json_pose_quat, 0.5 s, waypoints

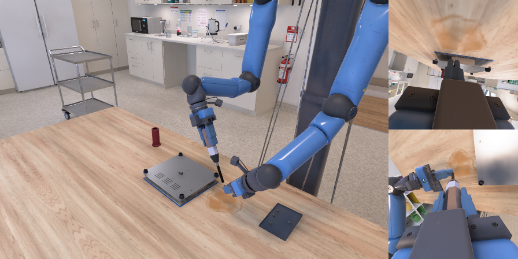R 449 -115 222, 0 49 -87, 0 -87 -49, 33. L 449 -12 66, 0 -73 -68, 100 0 0, 2. Base. Camera 1034 516 694, -56 -70 -44, -78 63 0
{"right": {"position": [0.449, -0.115, 0.222], "rotation": [0.254, -0.967, 0.000, 0.000], "gripper": 0.033}, "left": {"position": [0.449, -0.012, 0.066], "rotation": [0.281, 0.649, 0.648, -0.283], "gripper": 0.002}, "base": [0.000, 0.000, 0.000]}

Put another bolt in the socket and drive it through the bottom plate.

{"right": {"position": [0.447, -0.114, 0.220], "rotation": [0.255, -0.967, 0.001, 0.000], "gripper": 0.023}, "left": {"rotation": [0.281, 0.650, 0.647, -0.282], "gripper": 0.000}}
